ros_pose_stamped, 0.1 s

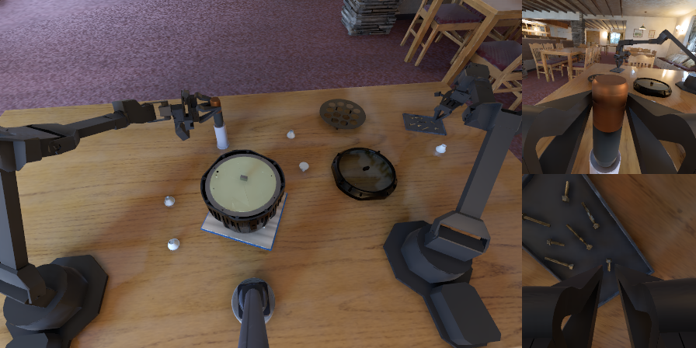R 556 -765 27, 0 1 -100, 60 -80 0, 13. L 535 65 175, 14 -99 -8, -99 -14 1, 31. Head -6 54. Camera -87 -8 659, 58 -6 -81, -11 -99 0
right_pose: {position: {x: 0.5556, y: -0.7653, z: 0.0266}, orientation: {x: -0.949, y: -0.315, z: -0.002, w: 0.002}}
right_gripper: {position: 0.0126}
left_pose: {position: {x: 0.5354, y: 0.0647, z: 0.1751}, orientation: {x: 0.555, y: -0.480, z: 0.512, w: 0.448}}
left_gripper: {position: 0.0306}
head: {pan: -0.106, tilt: 0.945}

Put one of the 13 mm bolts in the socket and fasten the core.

right_pose: {position: {x: 0.5548, y: -0.7653, z: 0.0248}, orientation: {x: -0.949, y: -0.315, z: 0.000, w: 0.004}}
left_pose: {position: {x: 0.5354, y: 0.0647, z: 0.1750}, orientation: {x: 0.555, y: -0.481, z: 0.511, w: 0.447}}
left_gripper: {position: 0.0256}
